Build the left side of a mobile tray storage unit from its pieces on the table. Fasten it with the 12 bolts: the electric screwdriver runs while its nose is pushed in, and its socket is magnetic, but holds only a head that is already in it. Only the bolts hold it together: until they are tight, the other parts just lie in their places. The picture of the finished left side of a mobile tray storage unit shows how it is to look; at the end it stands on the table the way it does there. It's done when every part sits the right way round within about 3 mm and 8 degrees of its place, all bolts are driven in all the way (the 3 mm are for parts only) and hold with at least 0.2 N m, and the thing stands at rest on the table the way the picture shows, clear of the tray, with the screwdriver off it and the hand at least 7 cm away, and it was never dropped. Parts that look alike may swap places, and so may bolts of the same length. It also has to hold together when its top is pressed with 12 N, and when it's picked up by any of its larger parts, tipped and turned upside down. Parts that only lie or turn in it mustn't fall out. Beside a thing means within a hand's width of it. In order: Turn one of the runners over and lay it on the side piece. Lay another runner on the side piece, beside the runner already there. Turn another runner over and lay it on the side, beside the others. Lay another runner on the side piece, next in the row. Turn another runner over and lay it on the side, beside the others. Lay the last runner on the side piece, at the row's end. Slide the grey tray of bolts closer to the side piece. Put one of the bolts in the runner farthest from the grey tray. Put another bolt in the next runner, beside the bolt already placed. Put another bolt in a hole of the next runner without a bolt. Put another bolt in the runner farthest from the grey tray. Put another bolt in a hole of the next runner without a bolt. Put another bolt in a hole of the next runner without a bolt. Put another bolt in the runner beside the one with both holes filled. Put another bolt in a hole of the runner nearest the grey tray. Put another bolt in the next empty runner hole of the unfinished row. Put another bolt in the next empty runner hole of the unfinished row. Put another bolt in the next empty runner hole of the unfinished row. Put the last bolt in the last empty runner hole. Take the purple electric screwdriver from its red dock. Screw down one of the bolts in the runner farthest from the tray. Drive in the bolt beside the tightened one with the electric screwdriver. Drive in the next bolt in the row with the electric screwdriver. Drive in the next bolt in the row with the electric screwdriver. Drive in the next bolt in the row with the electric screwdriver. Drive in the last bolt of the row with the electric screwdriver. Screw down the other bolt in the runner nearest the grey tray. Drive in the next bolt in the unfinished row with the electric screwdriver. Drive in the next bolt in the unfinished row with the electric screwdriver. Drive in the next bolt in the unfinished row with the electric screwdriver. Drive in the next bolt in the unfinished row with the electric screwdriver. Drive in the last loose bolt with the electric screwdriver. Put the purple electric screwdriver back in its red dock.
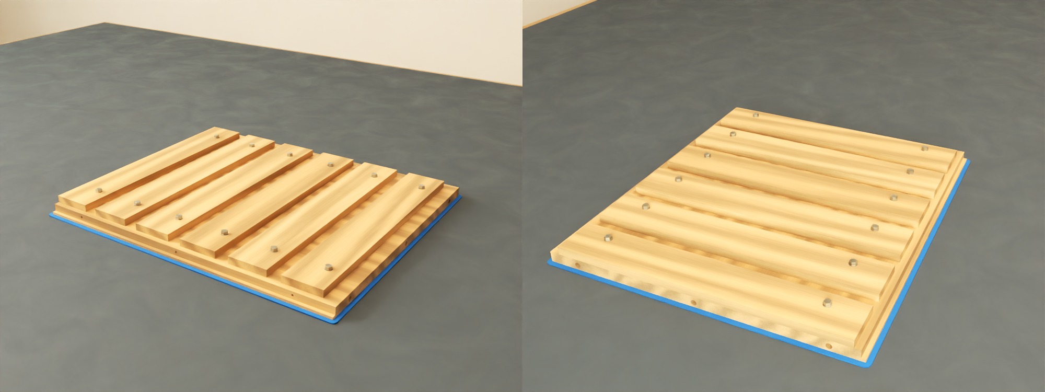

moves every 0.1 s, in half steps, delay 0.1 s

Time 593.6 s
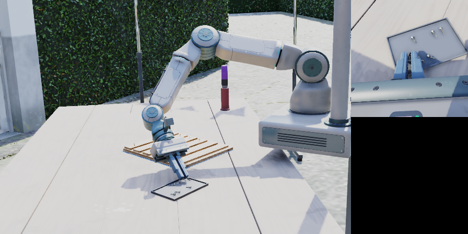C514 R499637600540564434414500449006e522545691

R517444562515506509500
R524466587521508511500
R529486600526512514500
R531492600528512514500
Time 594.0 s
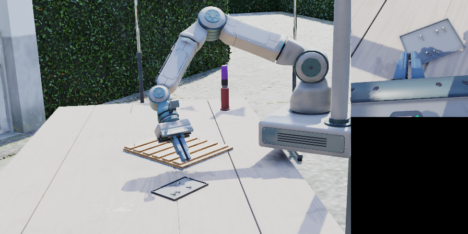C514 R502626611533572439412500452006e529528696

R534496597530512513500e556416511
R534496597530512511500
R533496599530512511500
R529496600530510511500
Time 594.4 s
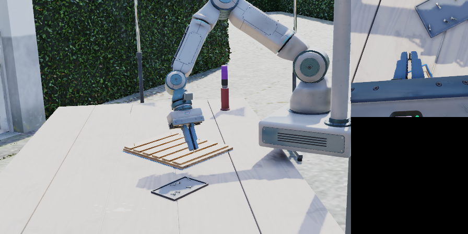C514 R508625631520585452408500461006e540510700

R527496600532510511500
R527496602532512511500
R527496602531512509500
R528498604531512509500
